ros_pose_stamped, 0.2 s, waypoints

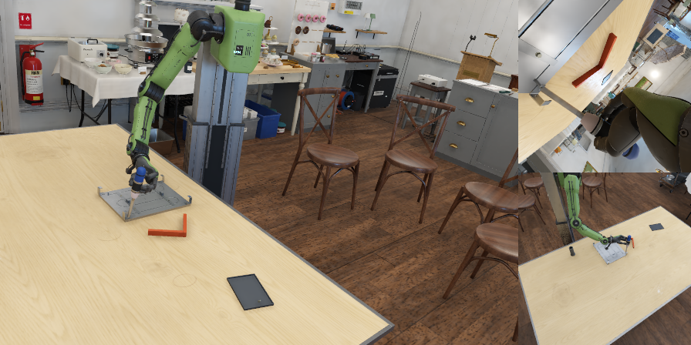R 464 -444 905, 83 -56 -2, 54 81 -25, 26, tips 17 28 124, 23 69 125, 6 69 124, -10 43 56. Base. Camera 1931 -653 1657, -83 38 -40, 35 93 15
pose: {position: {x: 0.4635, y: -0.4435, z: 0.9049}, orientation: {x: 0.123, y: 0.702, z: -0.286, w: 0.640}}
gripper: {position: 0.0262}
thumb: {thumb_x: 0.0166, thumb_y: 0.0280, thumb_z: 0.1236}
index: {index_x: 0.0234, index_y: 0.0695, index_z: 0.1254}
middle: {middle_x: 0.0062, middle_y: 0.0689, middle_z: 0.1244}
ring: {ring_x: -0.0102, ring_y: 0.0434, ring_z: 0.0557}
base: {forward: 0.0000, left: 0.0000, turn_left: 0.000}

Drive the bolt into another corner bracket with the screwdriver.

pose: {position: {x: 0.4602, y: -0.4464, z: 0.9068}, orientation: {x: 0.130, y: 0.699, z: -0.274, w: 0.648}}
gripper: {position: 0.0117}
thumb: {thumb_x: 0.0175, thumb_y: 0.0536, thumb_z: 0.1142}
index: {index_x: 0.0218, index_y: 0.0561, index_z: 0.1217}
middle: {middle_x: 0.0057, middle_y: 0.0565, middle_z: 0.1202}
ring: {ring_x: -0.0102, ring_y: 0.0434, ring_z: 0.0558}
base: {forward: 0.0001, left: 0.0000, turn_left: 0.000}
